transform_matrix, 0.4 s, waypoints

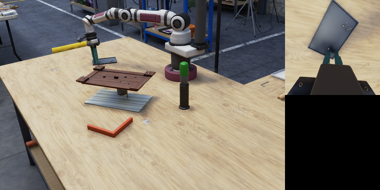R 282 -468 17, -1 14 -99, -8 99 15, 14. Camera 957 1205 667, -45 -77 -45, -84 53 -6
matrix: -0.997 -0.083 -0.008 0.282 -0.083 0.986 0.145 -0.468 -0.004 0.145 -0.989 0.017; gripper: 0.014

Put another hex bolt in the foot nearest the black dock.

matrix: -0.996 -0.083 -0.008 0.282 -0.084 0.986 0.145 -0.468 -0.004 0.145 -0.989 0.015; gripper: 0.000
